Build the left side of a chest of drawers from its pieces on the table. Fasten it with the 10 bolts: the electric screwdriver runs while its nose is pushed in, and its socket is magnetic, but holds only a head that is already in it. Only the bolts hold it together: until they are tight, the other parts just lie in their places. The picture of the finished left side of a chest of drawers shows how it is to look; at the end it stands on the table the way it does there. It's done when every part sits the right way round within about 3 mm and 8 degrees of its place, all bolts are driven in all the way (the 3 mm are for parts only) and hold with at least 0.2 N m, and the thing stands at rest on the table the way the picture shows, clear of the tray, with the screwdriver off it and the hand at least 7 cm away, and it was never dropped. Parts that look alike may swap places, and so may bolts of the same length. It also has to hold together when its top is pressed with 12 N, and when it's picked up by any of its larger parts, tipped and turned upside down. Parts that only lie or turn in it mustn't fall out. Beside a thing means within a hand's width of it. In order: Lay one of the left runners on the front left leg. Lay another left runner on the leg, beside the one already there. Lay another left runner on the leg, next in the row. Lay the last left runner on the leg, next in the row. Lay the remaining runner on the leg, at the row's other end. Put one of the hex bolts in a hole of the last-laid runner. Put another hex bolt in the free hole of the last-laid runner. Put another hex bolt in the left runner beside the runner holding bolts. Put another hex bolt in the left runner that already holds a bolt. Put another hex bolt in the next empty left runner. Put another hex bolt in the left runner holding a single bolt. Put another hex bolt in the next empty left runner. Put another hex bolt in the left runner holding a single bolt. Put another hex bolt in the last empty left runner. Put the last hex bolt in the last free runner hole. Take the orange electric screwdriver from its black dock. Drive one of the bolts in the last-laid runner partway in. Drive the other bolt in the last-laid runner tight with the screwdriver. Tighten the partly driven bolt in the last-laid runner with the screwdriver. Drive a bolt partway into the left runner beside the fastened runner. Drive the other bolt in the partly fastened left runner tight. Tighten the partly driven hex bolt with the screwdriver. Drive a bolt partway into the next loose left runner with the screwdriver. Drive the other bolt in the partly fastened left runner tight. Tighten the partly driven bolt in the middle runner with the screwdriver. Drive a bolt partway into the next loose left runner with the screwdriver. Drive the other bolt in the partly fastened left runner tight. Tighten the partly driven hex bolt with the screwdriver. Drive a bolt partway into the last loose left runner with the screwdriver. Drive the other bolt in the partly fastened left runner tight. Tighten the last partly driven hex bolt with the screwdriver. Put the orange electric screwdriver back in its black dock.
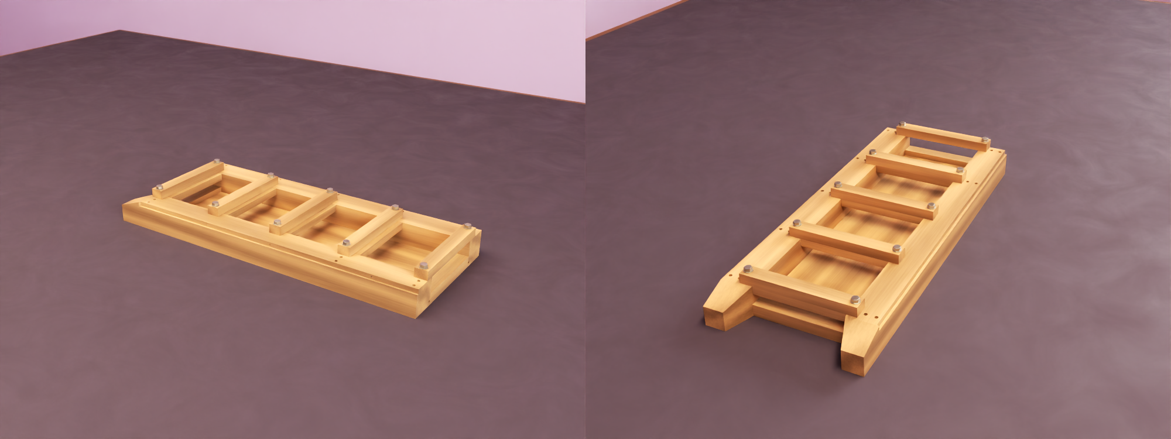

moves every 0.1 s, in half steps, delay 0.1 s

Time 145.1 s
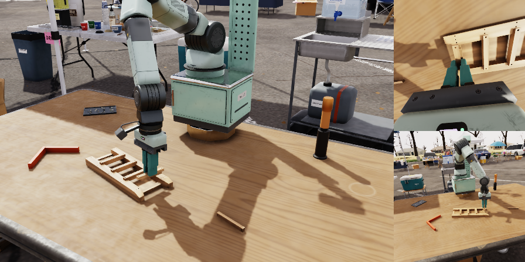C524 R467643487496600496430500572011e459520537

R502508500
hold
hold
hold
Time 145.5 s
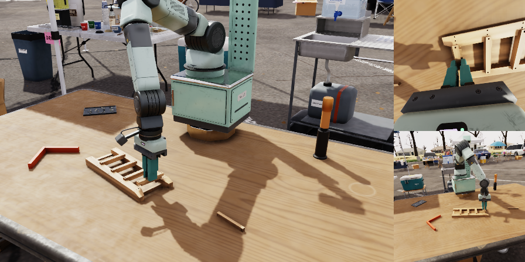C524 R467646487496600496430500572011e459522536

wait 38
R498502500
R496504498
R496506498
R498508500
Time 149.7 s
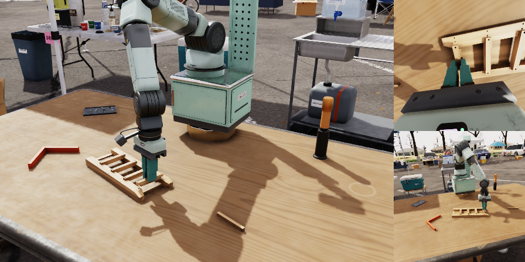C524 R466647487496600496430500572011e459522536

R500508502
R502504502
R504502502
R502502500502500498500
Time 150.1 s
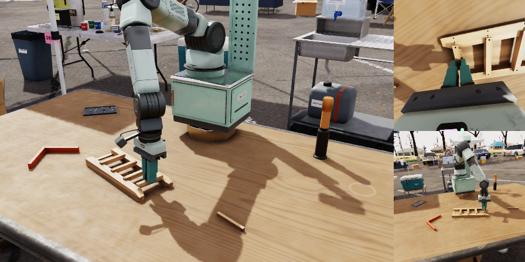C524 R466648487496600496430500572011e459523535

R502504500504500496500
R500506500506500494500
R500506500506500494500
R500506500504500496500
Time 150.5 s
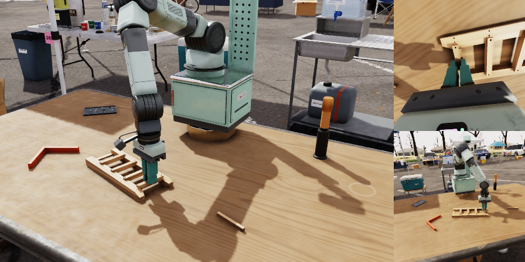C524 R467649487499600500430499572011e457525536

R500506500
R500506500500500498500
R500506500
R500500500500500500500
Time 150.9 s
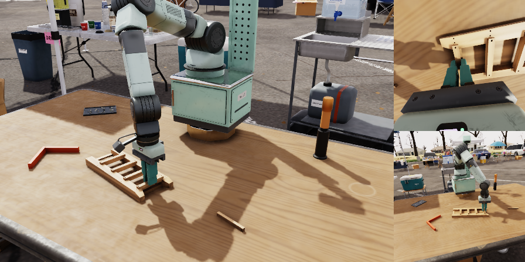C524 R467650487501600501430500572011e455527536

hold
hold
hold
hold
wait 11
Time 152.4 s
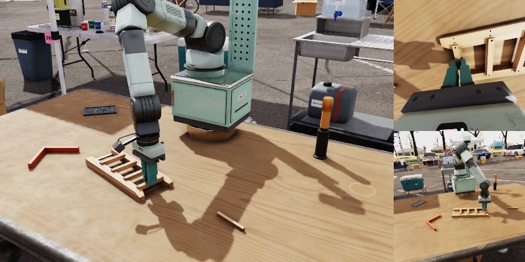C524 R467650487500600501430500572011e455527536

hold
hold
hold
hold
hold
hold
hold
hold
hold
hold
hold
hold
hold
hold
hold
hold
hold
hold
hold
hold
hold
hold
hold
hold
hold
hold
hold
hold
hold
R500500502
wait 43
R500500500500500500511
hold
